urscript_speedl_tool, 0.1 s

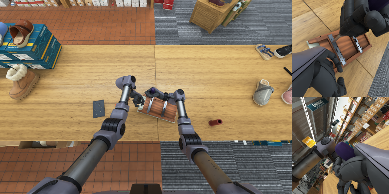R -9 677 268, -89 -7 -45, -44 -12 89, 0, tips 35 64 103, 21 39 66, 5 38 66, -11 34 63, -26 31 60. L -44 771 221, 21 41 -88, -54 -71 -46, 3, tips 15 -34 109, 22 -59 109, 5 -43 74, -11 -40 66, -27 -37 60. Base. Head 0 69. Camera 1645, 0 93 36, 100 0 0

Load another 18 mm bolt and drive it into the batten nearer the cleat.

speedl(in_tool([0.021, -0.042, -0.014, 0.03, 0.09, -0.16]), a=5) # right
rq_move(255) # right
set_thumb([0.000, 0.000, 0.000]) # right
set_index([0.000, 0.000, 0.000]) # right
set_middle([0.000, 0.000, 0.000]) # right
set_ring([0.000, 0.000, 0.000]) # right
set_little([0.000, 0.000, 0.000]) # right
speedl(in_tool([-0.152, 0.094, -0.041, 0.34, -0.37, 0.07]), a=5) # left
rq_move(255) # left
set_thumb([0.000, -0.022, -0.010]) # left
set_index([0.000, 0.032, -0.010]) # left
set_middle([0.000, 0.000, -0.010]) # left
set_ring([0.002, 0.001, -0.025]) # left
set_little([0.003, -0.001, -0.024]) # left
set_base([0.000, 0.000, 0.00])
set_head([0.00, 0.00])
